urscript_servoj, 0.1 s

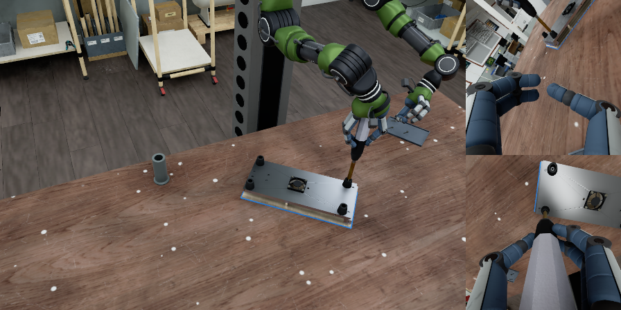R joints 13 16 90 36 -85 121, 601 -269 970, 1 1 -100, -64 -77 -2, 19, tips 0 -17 145, 12 20 146, -12 18 146. L joints 2 14 58 46 -85 -60, 558 29 874, 36 -90 -24, -61 -4 -79, 8, tips 0 13 129, 12 -12 130, -12 -12 131. Torso joints 743. Base. Camera 1071 -1044 1683, -59 44 -68, 59 81 2
servoj([0.2197, 0.2827, 1.5700, 0.6246, -1.4844, 2.1116]) # right
rq_move(217) # right
set_thumb([0.000, -0.017, 0.145]) # right
set_index([0.012, 0.020, 0.146]) # right
set_middle([-0.012, 0.018, 0.146]) # right
servoj([0.0299, 0.2403, 1.0053, 0.7988, -1.4790, -1.0436]) # left
rq_move(238) # left
set_thumb([0.000, 0.013, 0.129]) # left
set_index([0.012, -0.012, 0.130]) # left
set_middle([-0.012, -0.012, 0.131]) # left
set_torso([0.743])
set_base([0.000, 0.000, 0.0000])

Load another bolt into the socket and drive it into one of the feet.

servoj([0.2200, 0.2830, 1.5718, 0.6243, -1.4859, 2.1121]) # right
rq_move(247) # right
set_thumb([0.000, 0.011, 0.131]) # right
set_index([0.012, -0.006, 0.134]) # right
set_middle([-0.012, -0.005, 0.136]) # right
servoj([0.0292, 0.2497, 1.0313, 0.6260, -1.4297, -1.2802]) # left
set_middle([-0.012, -0.013, 0.131]) # left
set_base([0.000, 0.000, 0.0003])
